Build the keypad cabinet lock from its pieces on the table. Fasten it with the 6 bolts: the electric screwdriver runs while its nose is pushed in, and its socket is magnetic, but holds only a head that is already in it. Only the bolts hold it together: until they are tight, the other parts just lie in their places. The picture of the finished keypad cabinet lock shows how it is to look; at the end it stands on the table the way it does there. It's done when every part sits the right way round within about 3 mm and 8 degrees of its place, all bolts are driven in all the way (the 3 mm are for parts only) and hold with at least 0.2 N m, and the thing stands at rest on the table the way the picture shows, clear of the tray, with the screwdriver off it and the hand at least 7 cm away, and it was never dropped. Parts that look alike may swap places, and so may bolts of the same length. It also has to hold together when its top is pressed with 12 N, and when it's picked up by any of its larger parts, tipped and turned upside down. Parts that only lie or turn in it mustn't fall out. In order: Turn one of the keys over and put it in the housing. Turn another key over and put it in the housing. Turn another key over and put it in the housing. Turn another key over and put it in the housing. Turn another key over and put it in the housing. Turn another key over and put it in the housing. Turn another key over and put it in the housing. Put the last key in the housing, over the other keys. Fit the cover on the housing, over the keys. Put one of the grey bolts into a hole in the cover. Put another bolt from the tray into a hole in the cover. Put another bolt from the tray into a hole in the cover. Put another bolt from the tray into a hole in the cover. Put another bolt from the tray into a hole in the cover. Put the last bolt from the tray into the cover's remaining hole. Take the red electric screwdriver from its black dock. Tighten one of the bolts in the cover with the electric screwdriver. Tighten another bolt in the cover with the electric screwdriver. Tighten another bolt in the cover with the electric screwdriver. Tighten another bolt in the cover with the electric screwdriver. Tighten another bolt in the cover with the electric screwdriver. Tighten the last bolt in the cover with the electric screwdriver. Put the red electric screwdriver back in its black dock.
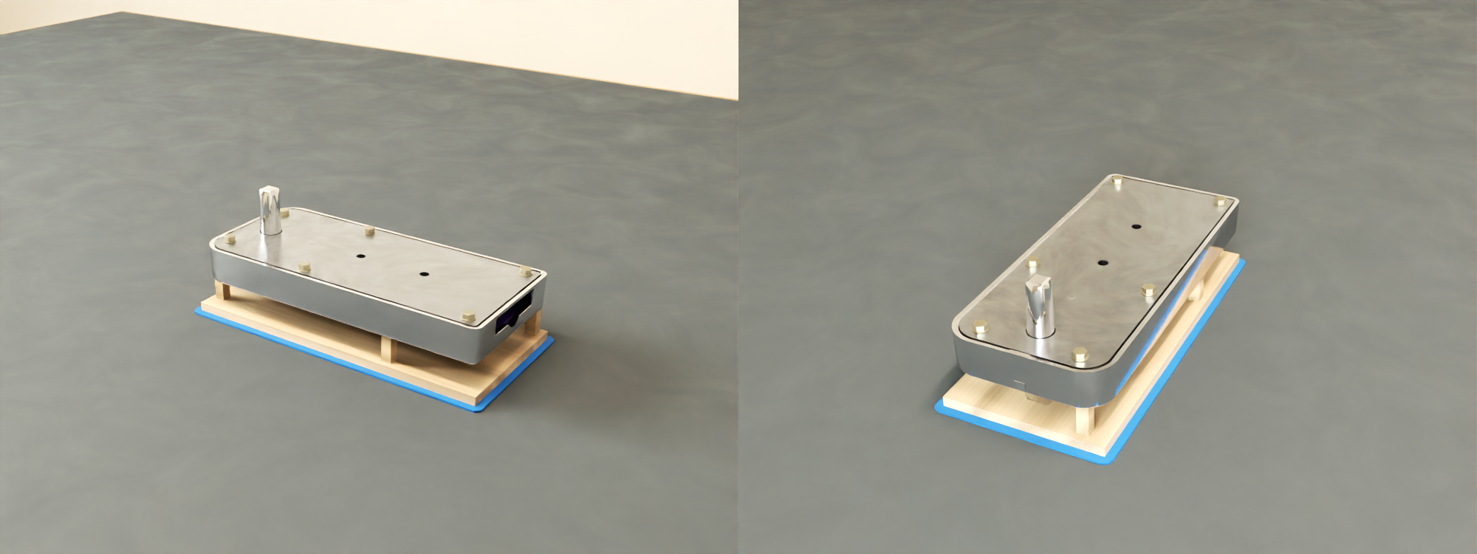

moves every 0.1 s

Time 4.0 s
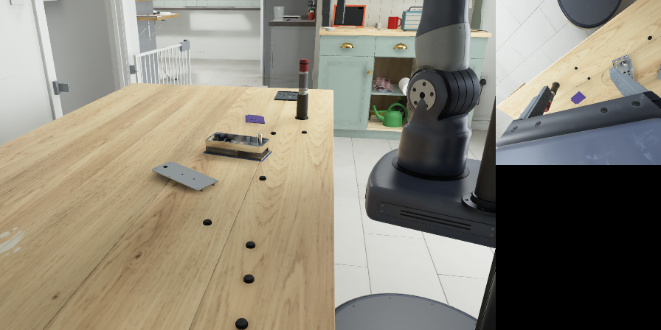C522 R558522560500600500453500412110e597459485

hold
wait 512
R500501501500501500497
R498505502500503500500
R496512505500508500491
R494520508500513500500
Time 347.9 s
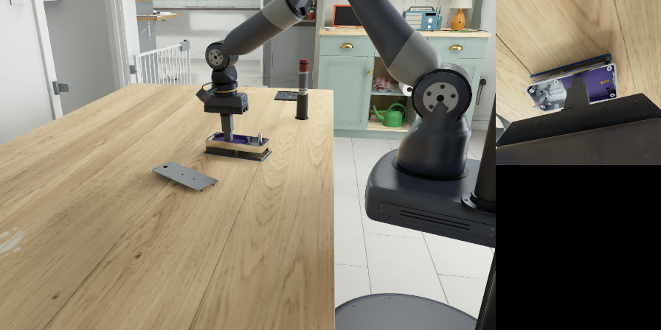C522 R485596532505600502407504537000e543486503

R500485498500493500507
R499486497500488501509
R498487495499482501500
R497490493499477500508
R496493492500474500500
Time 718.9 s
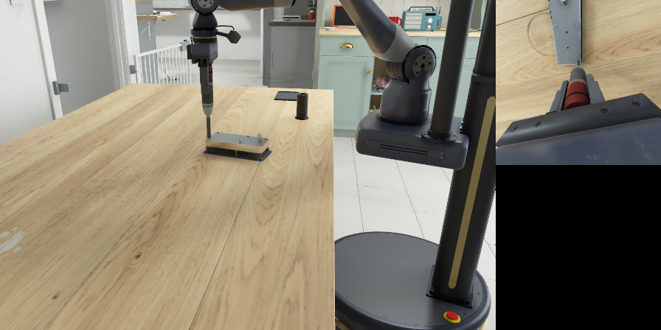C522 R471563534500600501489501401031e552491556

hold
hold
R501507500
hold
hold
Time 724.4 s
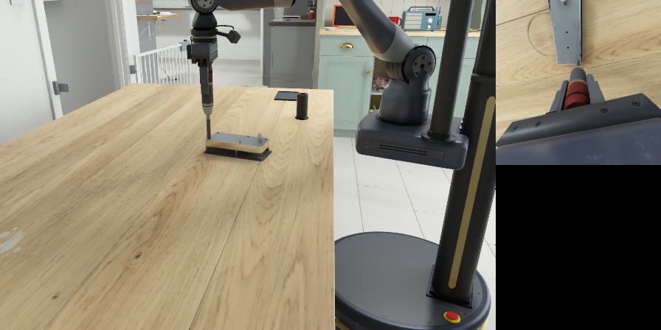C522 R471563534500600501489501401031e552491555

R510474497
R517468495
R523472492
R528482489
R531493488
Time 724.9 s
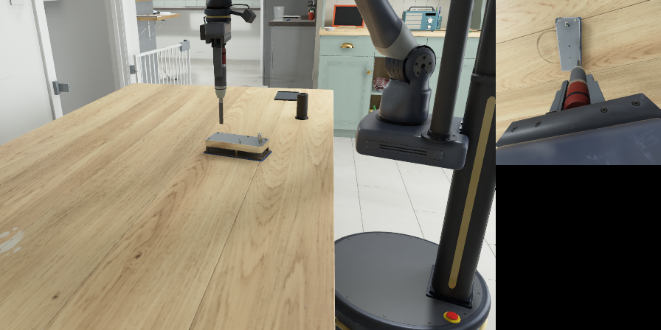C522 R482551530500600500489500401031e561482555

R530504489
R526512491
R519515493
R512512496
R506506498
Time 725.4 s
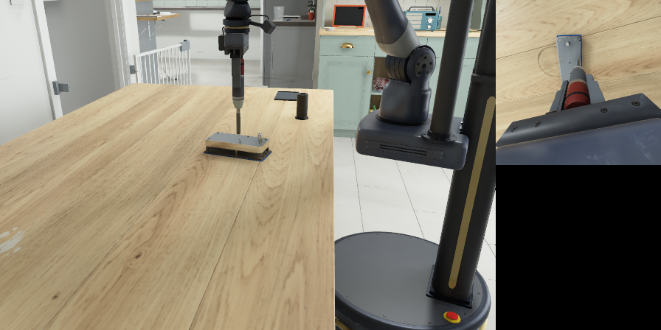C522 R493557526500600501489501401031e569476555

R503501500
hold
R501499501
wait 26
R501500500
R502502500
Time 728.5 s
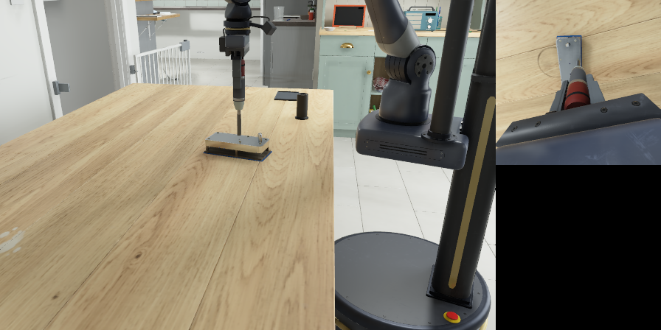C522 R493558526500600500489500401031e569476555

R502503500
R502503500
R502502501
R502501501
R501500500
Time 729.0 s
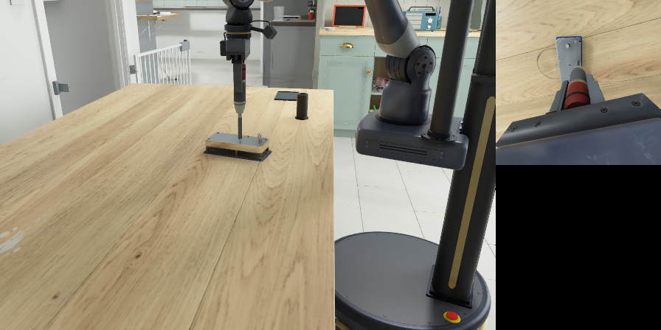C522 R493560526500600500489500401031e569476554

R501500500
hold
hold
R501499500
R502499500
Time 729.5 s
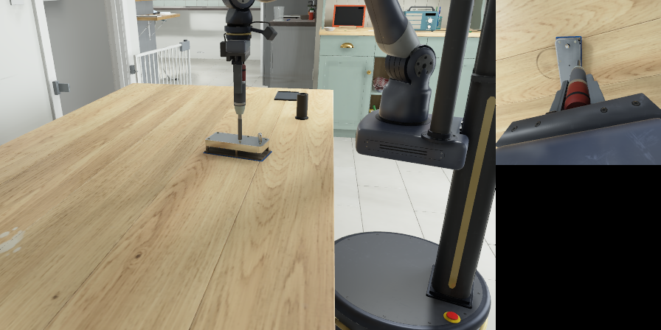C522 R493561525500600500489500401031e569476554

hold
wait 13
R501499501
R501502501
R501506501
R501509500
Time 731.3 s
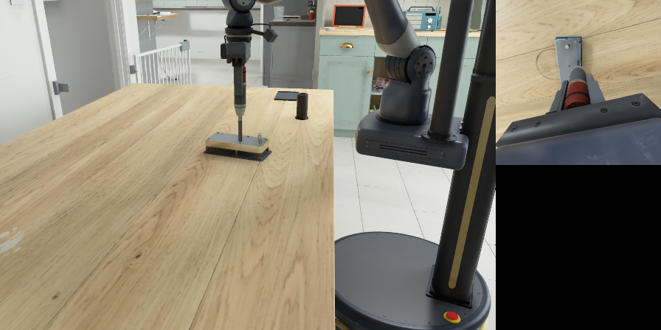C522 R493562526500600500489500401031e569477554

R501510500
R501509500
R501509500
R501508500
hold
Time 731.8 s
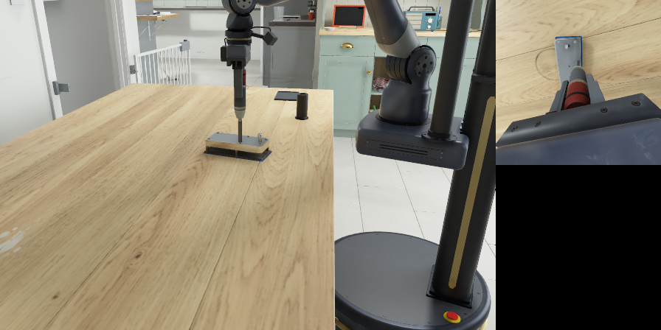C522 R493563525499600501489501401031e568477554

hold
R501506501
hold
R501507500
hold
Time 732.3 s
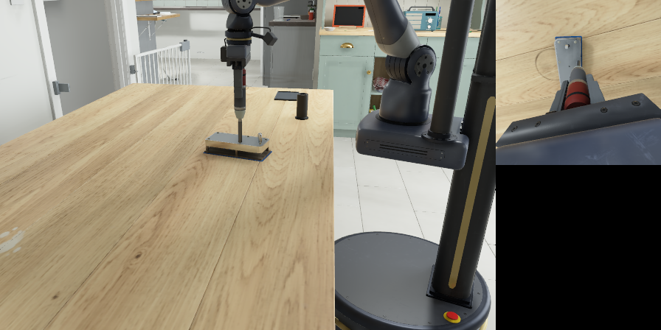C522 R493563526499600501489501401031e568477554

hold
hold
hold
hold
hold
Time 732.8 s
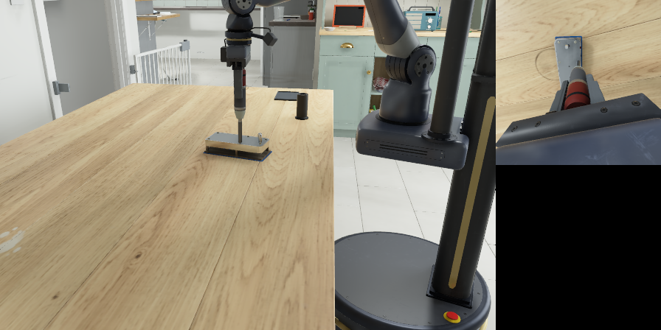C522 R493564525499600501489501401031e568477554

hold
R501507501
hold
hold
hold
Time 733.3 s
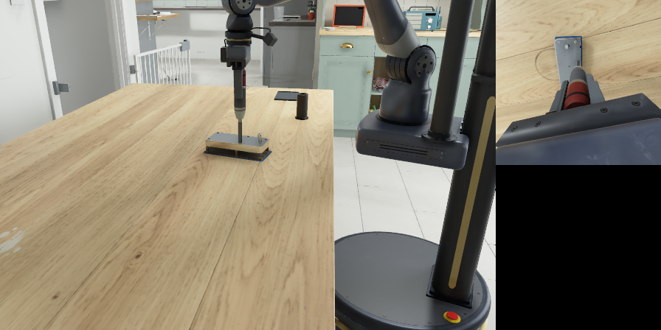C522 R493564526499600501489501401031e568477554

hold
R501507500
hold
hold
hold
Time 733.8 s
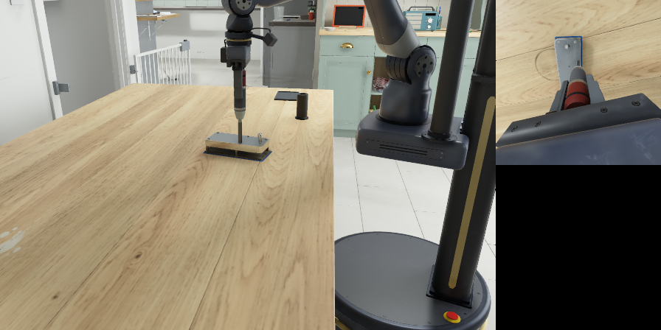C522 R493564526500600501489501401031e568477554

hold
hold
R501507500
hold
hold
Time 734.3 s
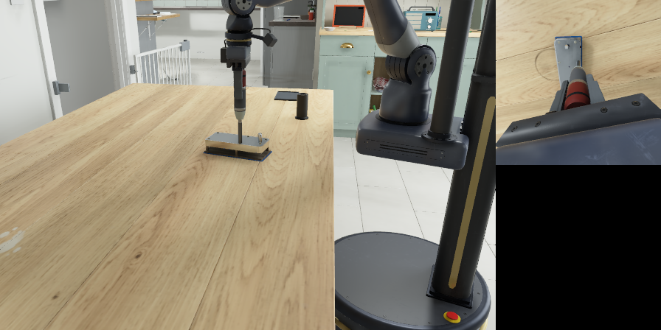C522 R493564526500600501489501401031e568477554

hold
hold
R502507500
hold
hold
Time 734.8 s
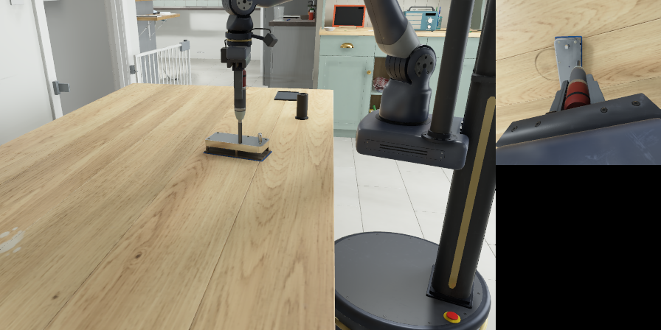C522 R493564526499600501489501401031e568477554

hold
hold
hold
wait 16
R501506500
R501504500
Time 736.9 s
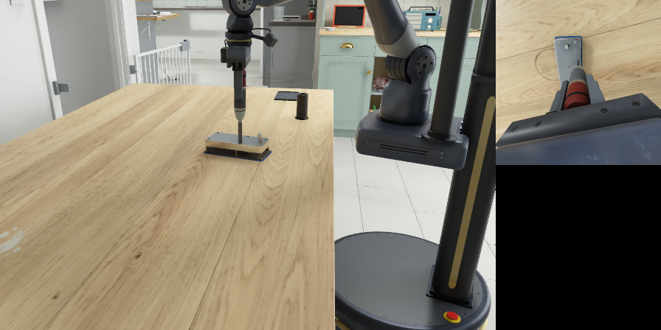C522 R493564525499600501489501401031e568477554

R502499500
R503492500
R507486499
R514479496
R520479495
